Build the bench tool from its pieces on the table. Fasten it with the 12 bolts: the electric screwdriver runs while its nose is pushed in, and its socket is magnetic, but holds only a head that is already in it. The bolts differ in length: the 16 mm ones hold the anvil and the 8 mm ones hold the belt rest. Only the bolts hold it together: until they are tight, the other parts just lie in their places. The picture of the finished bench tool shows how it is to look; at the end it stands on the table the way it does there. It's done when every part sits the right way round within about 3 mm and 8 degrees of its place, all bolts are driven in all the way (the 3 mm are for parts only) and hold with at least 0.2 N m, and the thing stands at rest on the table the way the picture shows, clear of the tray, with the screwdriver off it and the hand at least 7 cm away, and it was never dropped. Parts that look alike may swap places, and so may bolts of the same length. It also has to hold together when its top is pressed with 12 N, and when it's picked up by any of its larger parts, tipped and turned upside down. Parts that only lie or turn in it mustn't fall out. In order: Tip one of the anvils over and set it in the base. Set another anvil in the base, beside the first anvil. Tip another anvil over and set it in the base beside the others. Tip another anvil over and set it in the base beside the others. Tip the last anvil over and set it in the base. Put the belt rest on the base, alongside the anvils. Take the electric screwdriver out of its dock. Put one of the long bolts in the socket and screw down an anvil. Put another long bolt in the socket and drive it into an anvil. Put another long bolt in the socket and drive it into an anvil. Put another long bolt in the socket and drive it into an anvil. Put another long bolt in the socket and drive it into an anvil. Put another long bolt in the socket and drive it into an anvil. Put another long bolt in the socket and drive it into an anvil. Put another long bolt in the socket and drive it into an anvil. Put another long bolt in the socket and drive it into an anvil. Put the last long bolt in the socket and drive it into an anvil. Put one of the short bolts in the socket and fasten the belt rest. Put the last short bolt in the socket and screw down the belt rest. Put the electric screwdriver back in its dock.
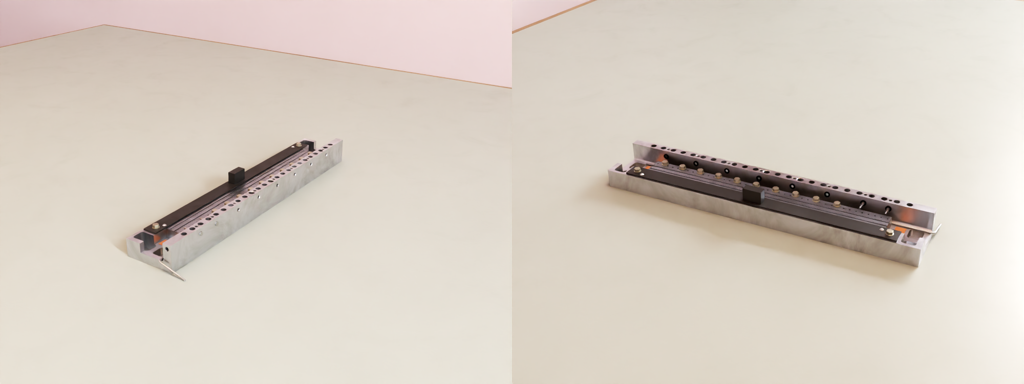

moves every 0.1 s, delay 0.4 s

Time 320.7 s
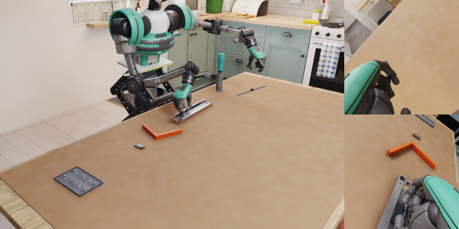C524 R516653607507600496437501422007t517531607i518561608m506544575r490540566l479539560e456633663 L617624688500600500444500583029t516483607i516423608m507456574r490460566l479461560e570578786

R499500500500500500500t500505500i500499500
hold
hold
Rt501502498i501495498m500500499r500501499l500500499
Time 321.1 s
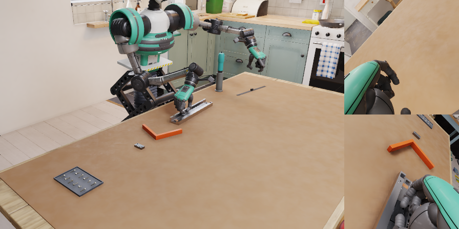C524 R515654607500600499438499422003t517533607i518558608m506543574r490540566l479539560e458632665 L617624688500600500444500583029t516483607i516423608m507456574r490460566l479461560e570578786

Rt501507495i502491495m500500497r500500497l500500497
Rt501510494i502489494m500500497r500500497l501500497
Rt500499502i499504502m500500501r500500501l500500501
R500499499l500500502
